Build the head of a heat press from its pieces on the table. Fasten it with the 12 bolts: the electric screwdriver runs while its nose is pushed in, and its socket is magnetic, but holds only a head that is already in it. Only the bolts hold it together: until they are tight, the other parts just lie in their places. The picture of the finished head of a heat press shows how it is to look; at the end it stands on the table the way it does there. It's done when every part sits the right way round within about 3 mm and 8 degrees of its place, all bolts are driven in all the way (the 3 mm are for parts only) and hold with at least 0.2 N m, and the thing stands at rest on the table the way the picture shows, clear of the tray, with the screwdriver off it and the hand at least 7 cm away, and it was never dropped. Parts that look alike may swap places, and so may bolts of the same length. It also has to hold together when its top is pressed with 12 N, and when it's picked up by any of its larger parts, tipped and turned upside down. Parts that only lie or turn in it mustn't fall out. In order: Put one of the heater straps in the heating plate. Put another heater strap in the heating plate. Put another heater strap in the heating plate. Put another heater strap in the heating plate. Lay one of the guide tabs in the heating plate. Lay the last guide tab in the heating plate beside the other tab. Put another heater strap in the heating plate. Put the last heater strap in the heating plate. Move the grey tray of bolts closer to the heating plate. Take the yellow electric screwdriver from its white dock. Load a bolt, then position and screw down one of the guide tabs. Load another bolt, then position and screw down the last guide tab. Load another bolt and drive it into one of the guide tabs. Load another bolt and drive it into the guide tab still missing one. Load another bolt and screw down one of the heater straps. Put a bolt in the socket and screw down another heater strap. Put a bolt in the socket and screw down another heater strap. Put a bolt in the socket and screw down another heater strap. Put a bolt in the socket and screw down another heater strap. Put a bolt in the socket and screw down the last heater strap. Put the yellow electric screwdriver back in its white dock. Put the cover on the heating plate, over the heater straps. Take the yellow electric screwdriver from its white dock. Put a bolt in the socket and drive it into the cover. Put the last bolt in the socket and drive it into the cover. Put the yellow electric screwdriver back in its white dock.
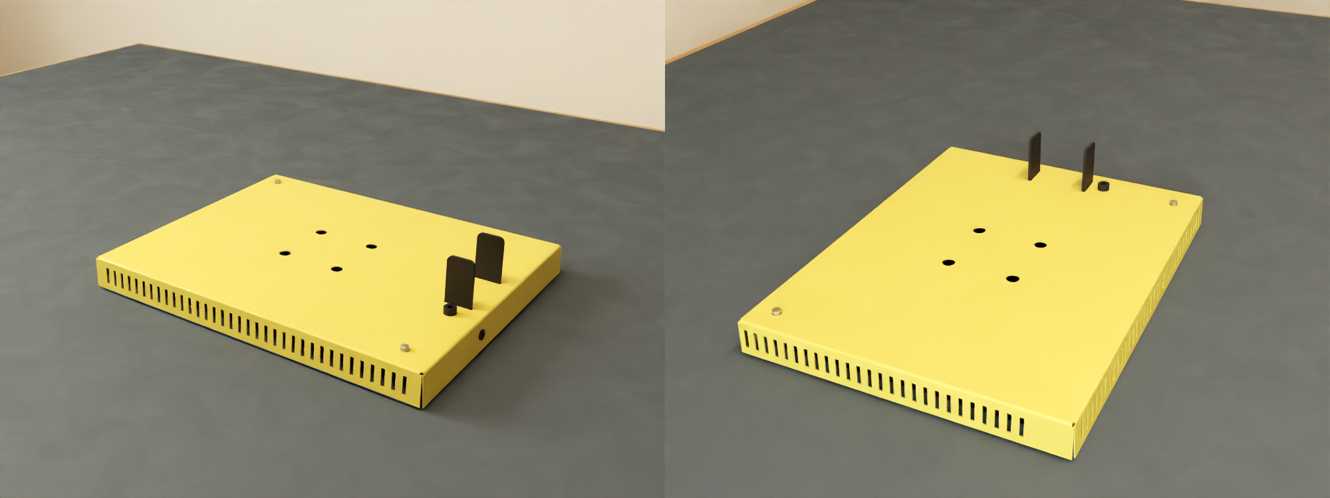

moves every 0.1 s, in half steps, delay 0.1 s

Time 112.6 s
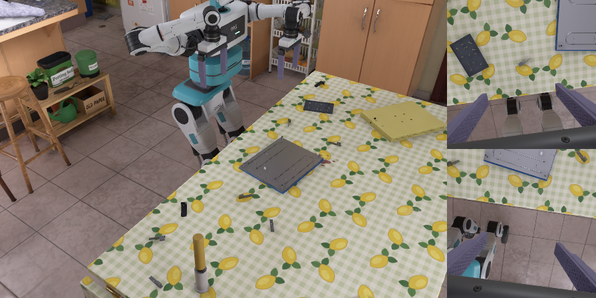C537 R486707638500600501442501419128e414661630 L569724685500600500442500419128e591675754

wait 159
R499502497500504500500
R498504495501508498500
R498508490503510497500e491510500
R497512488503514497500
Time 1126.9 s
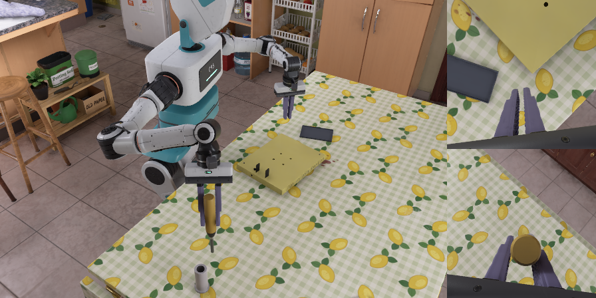C537 R485723451501592461400501500031e416682498 L568765653500600500402500480009e547708724

R464528467
R481552483
R494568493
R499568497
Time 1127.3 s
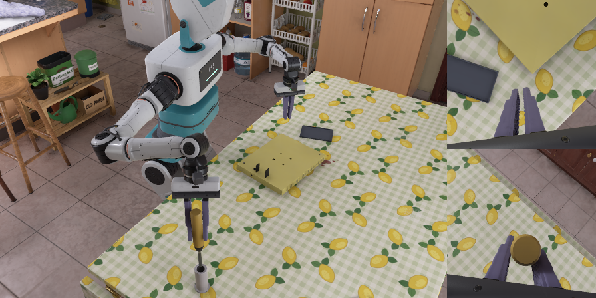C537 R477731444500592460400501500031e410687500 L568765653500600501402500480009e547708724

R501556503
R501538503
R499518502
hold
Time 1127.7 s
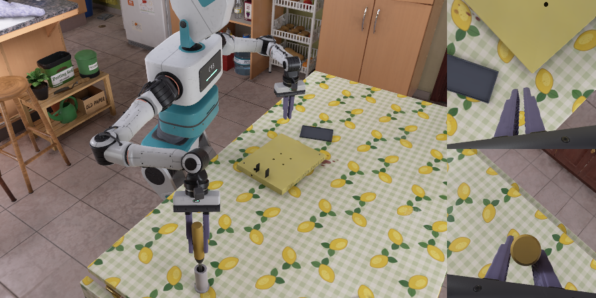C537 R477742444500592460400500500031e408689500 L568765653500600501402500480009e547708724

hold
hold
hold
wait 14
R502506501
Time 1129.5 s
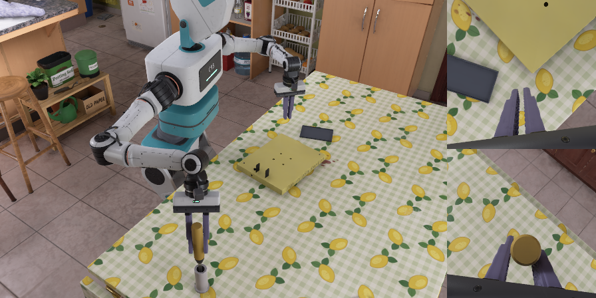C537 R477742444500592460400501500031e408690501 L568765653500600501402500480009e547708724

R500522500
R500536500
R499540502
R501534503
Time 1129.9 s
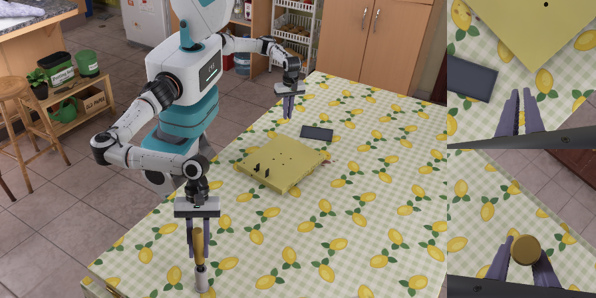C537 R477748444500592460400501500031e408690501 L568765653500600501402500480009e547708724

R502526501
R500518500
hold
hold
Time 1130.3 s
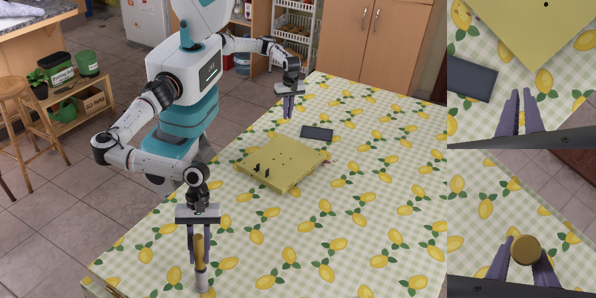C537 R478754444500592460400501500031e408690501 L568765653500600501402500480009e547708724

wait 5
R500502500500500500529
hold
hold
hold
hold
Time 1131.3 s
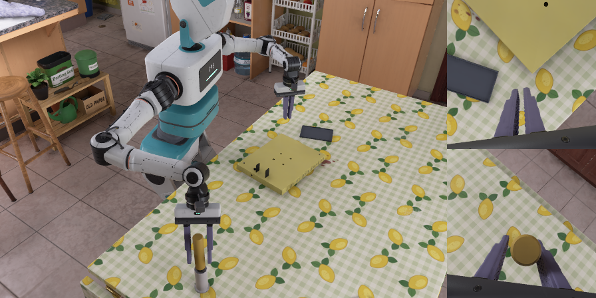C537 R478754444501592460400501500059e408690501 L568765653500600501402500480009e547708724

hold
R500494500 L500496500
R501476498 L499478502
R501454498 L498456504
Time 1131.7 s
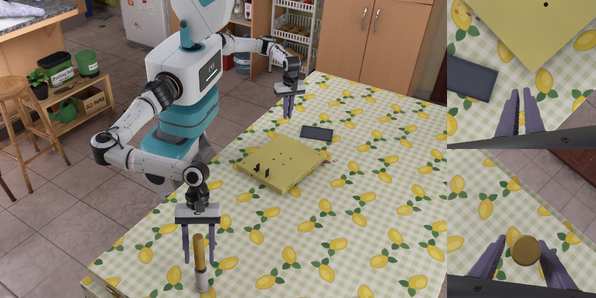C537 R477753444500592460400501500060e408690501 L568764653500600501402500480009e547708724

R501430498 L498436504
R501412498 L498428504e510468498
R501406498 L498440504e509462500
R503414499 L500458504e507466503
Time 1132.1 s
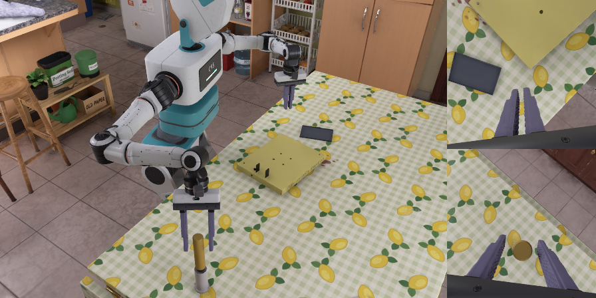C537 R478736444501592460400501500060e409688500 L567750654501600500402501480009e549703724

R502434501 L501480503500500500500
R500456500
R500478500
hold
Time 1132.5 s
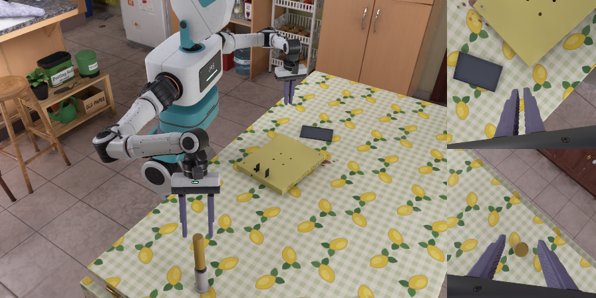C537 R478724444501592460400501500060e412686499 L567746654501600500402501480009e550699724

R500500500
hold
hold
hold
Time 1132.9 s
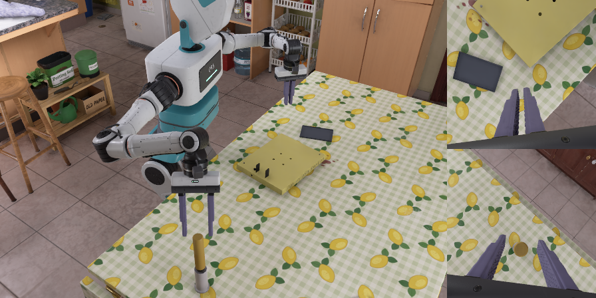C537 R478723444501592460400501500060e412686499 L567746654501600500402501480009e550699724

hold
hold
hold
hold
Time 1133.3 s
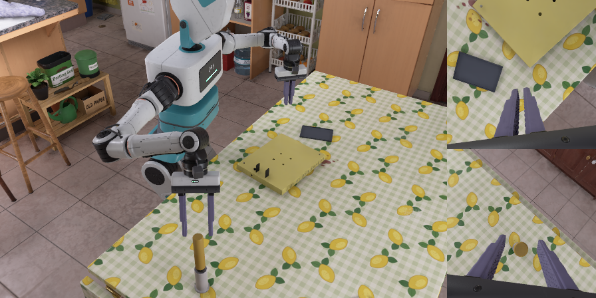C537 R478723444501592460400501500060e412686499 L567746654500600500402501480009e550699724

done
